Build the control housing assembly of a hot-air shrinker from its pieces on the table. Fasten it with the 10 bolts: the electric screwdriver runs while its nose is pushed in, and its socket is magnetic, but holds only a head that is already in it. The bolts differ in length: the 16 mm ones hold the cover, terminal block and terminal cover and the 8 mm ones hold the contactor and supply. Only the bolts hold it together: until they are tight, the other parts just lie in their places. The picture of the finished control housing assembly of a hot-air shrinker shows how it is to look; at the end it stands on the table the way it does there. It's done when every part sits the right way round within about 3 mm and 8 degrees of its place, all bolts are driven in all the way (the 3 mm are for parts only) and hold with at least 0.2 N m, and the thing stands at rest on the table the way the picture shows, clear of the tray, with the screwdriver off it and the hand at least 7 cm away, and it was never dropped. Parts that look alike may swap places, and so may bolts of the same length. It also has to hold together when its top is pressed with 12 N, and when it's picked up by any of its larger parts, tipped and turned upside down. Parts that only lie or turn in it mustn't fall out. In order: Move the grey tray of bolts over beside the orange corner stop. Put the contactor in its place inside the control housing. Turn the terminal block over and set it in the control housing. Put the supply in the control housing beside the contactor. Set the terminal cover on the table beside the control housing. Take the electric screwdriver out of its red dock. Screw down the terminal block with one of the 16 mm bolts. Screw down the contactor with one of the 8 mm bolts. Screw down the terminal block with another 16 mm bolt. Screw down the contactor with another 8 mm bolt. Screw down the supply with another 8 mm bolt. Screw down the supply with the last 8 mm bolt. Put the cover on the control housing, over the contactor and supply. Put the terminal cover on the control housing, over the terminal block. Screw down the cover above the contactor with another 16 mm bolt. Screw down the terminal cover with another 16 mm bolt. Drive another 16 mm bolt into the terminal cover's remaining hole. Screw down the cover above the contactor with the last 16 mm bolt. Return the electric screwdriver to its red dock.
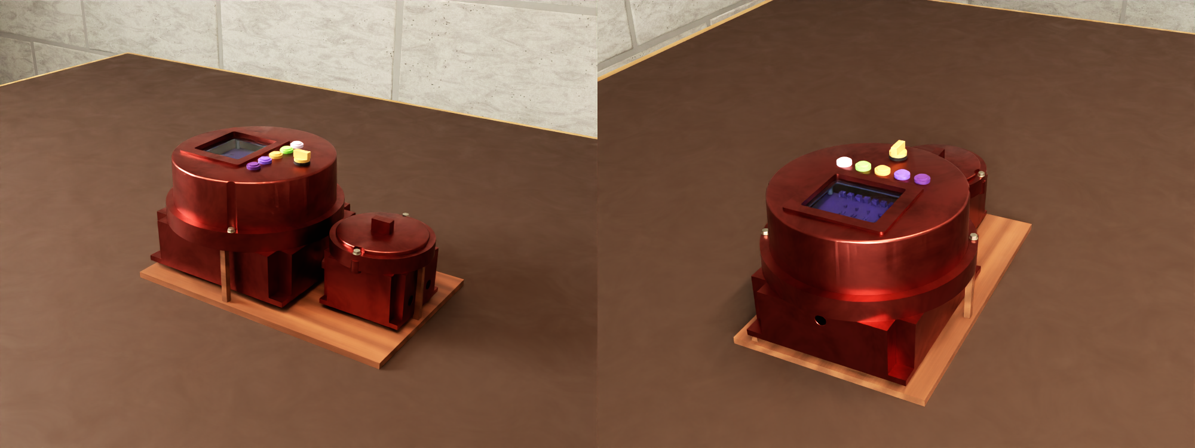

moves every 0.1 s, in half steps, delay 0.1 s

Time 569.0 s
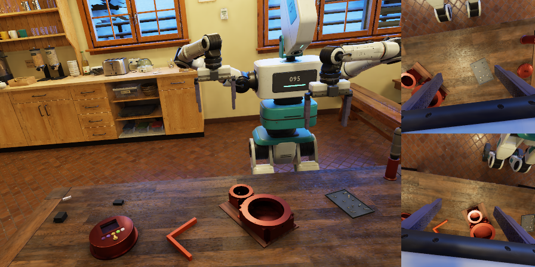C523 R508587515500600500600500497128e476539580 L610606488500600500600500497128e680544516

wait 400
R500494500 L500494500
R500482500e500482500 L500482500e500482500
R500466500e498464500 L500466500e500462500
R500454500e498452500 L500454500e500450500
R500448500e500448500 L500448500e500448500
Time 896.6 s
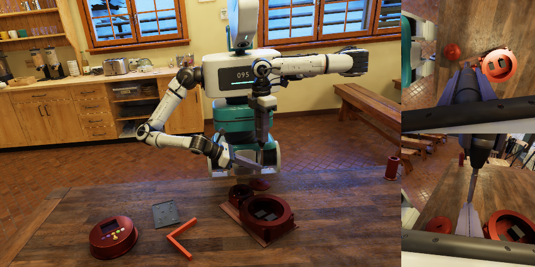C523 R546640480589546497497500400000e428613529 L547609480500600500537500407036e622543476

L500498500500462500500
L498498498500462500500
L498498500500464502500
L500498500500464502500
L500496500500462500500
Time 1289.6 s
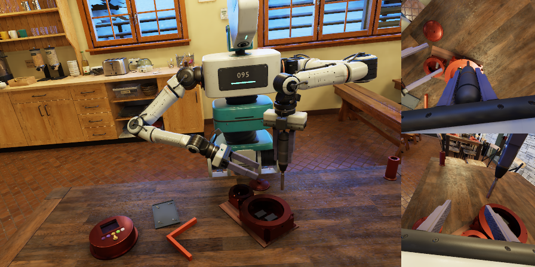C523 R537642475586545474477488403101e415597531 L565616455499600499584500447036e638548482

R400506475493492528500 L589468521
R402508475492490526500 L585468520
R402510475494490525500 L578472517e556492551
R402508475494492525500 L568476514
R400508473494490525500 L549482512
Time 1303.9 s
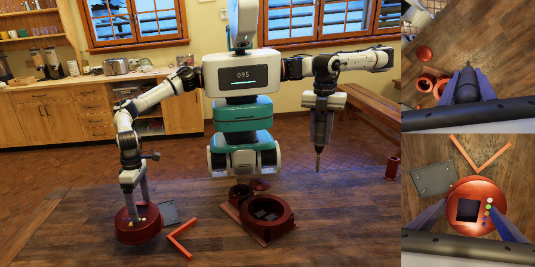C523 R435648439499600494480494402109e414580515 L594607461500600500585500447036e658548499

R557488498500534500500
R556488496498534498500
R556488496498536500500
R556486496498536500500
R557486498500534500500
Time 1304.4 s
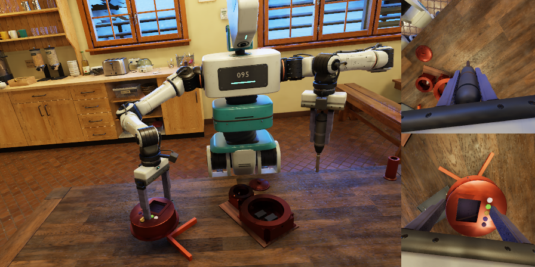C523 R451645438497600495448494415109e419583509 L594607461500600500585500447036e658548499

R557488500500534500500
R557488498498536500500
R555488498498536500500
R555488498500536500500
R557488498500534500500
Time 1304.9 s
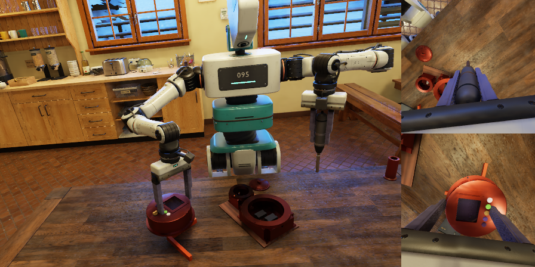C523 R467643438496600496422494438109e426585501 L594607461500600500585500447036e658548499

R557488498498534500500
R557488498498536500500
R557486500500536500500
R557486498500536500500e536496471
R555488498500536500500e531486470
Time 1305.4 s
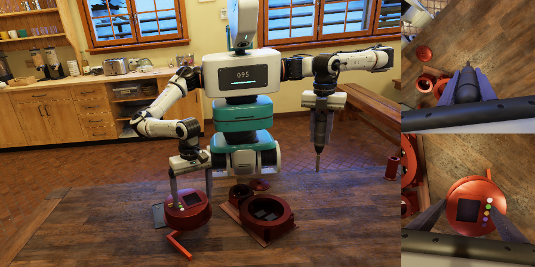C523 R482641437495600498405494468109e436587493 L594607461500600500585500447036e658548499

R555488498498534500500e531482470
R557488500498534500500e534480472
R559488500500536500500e536478471
R557488500500536500500e538476471
R555488498500536502500
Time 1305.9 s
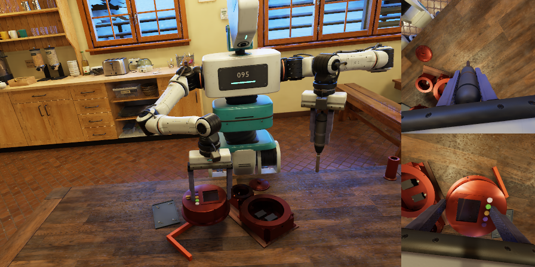C523 R498639437494600500400494503109e446582486 L594607461500600500585500447036e658548499

R555486498500536502500
R557488500500534500500e541482477
R557488498498534500500
R555486498500536500500
R557486498500536500500
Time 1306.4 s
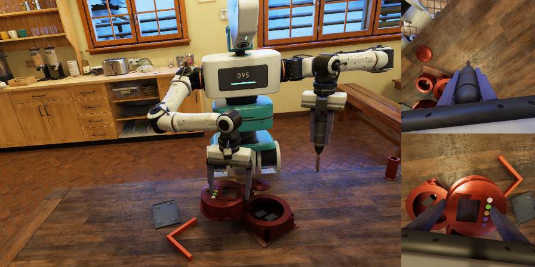C523 R514636436495600502407494537109e458579480 L594607461500600500585500447036e658548499

R557488498500536500500
R555488498500534500500
R555488498500534500500
R557488500500536500500
R557488500500536500500
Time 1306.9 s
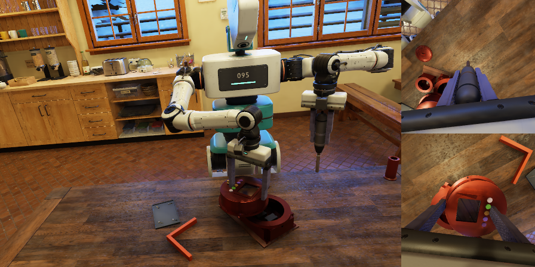C523 R529634435496600504426494567109e472578477 L594607461500600500585500447036e658548499

R557486500500536502500
R553490499500532502500
R545498500500528500500
R533512500500520500500
R518526501500512500500
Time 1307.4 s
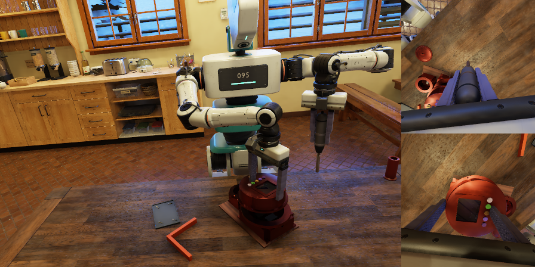C523 R542634435497600505448494585109e485577477 L594607461500600500585500447036e658548499

R508530501
R502526502
R500516502
R500506502500500500500
R500500500
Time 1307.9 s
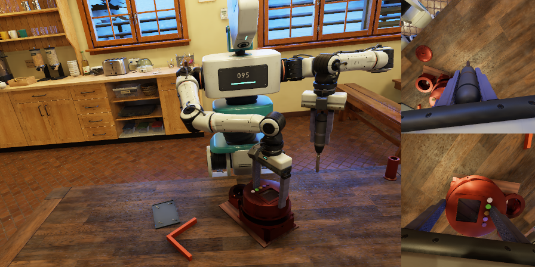C523 R543641435497600505450494586109e486580478 L594607461500600500585500447036e658548499

hold
R498496500502500500500
hold
hold
R500496502
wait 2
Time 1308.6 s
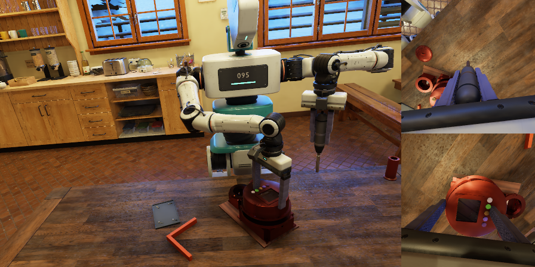C523 R543641435497600505450494586109e486580478 L594607461500600500585500447036e658548499

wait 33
R500500502
R502504502502500502500
R502508502504500501500
R500508500
R498508500
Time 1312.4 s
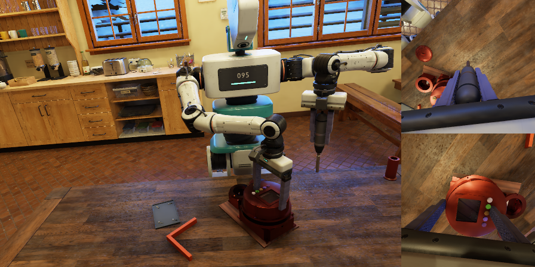C523 R544643435497600507449493586109e488580478 L594607461500600500585500447036e658548499

R498506500
R500506502
R500504502
R500504502
R500502500
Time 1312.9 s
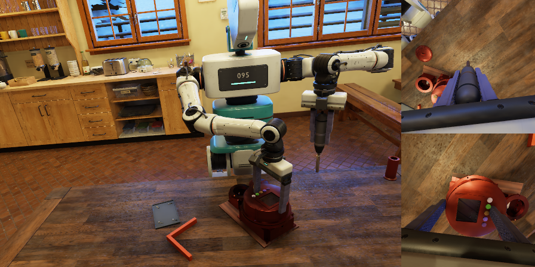C523 R543646435497600506450493586109e488581478 L594607461500600500585500447036e658548499

R500502502
hold
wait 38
R500502500500500500514
R500502500500500500505
hold
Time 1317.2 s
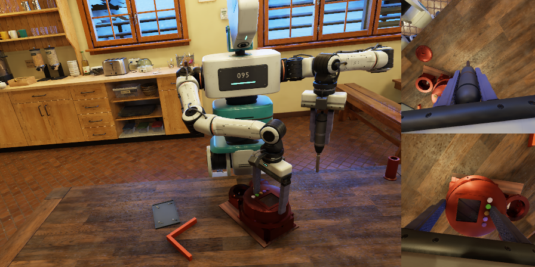C523 R543646435497600506449493586109e487582478 L594607461500600500585500447036e658548499

hold
hold
R499502504
hold
R500500500
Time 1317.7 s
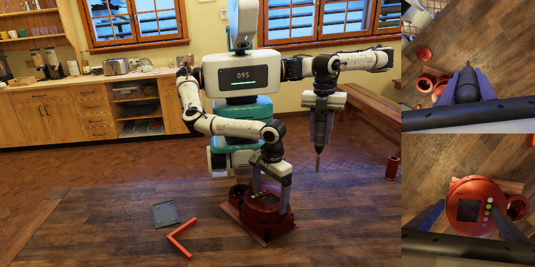C523 R544646435497600506449493586114e488582478 L594607461500600500585500447036e658548499

R500498500
R500486500
R500472500
R500460500
R498452500
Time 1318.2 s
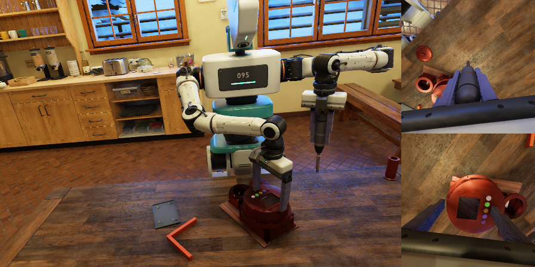C523 R544641435497600506449493586114e487579478 L594607461500600500585500447036e658548499

R498456500
R500470500
R500484500
hold
hold
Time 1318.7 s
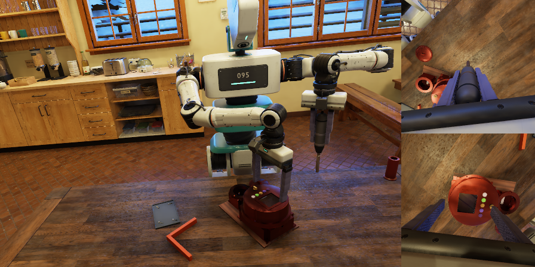C523 R544634435497600506450493586114e487576477 L594607461500600500585500447036e658548499

hold
R500500500
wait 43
R500500502500500500460
R500500510500494500460
R502500522500484498460
R504498544500470498500
R506500566500456498460e463504498
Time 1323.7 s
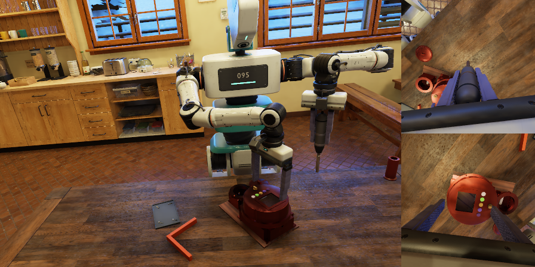C523 R544634438497600506442494581095e484578477 L594607461500600500585500447036e658548499

R508506582501446496460e457494497 Le500492502
R508510592501440496460e459492499
R507518594501438496460
R506524590501440496461
R505532588501440496500
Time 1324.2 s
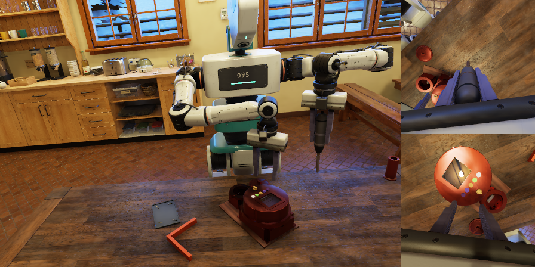C523 R546637462498600503408497540033e474579477 L594607461500600500584500447036e658547500

R505536588500440498500
R505540586500444498500
R506542582502446498500
R506548580502448498500
R506552578500448498500
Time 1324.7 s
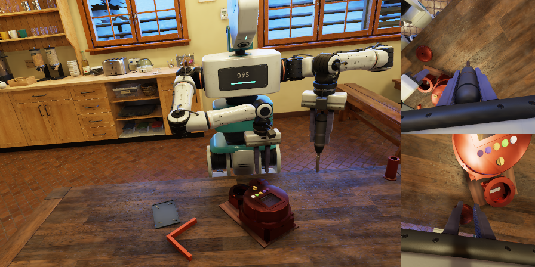C523 R548648485499600502401499487027e473585479 L594607461500600500585500447036e658547500

R504552570500452498500
R505546560500460498500
R504534544500472498500
R501522528500482500500
R500512514500490500500
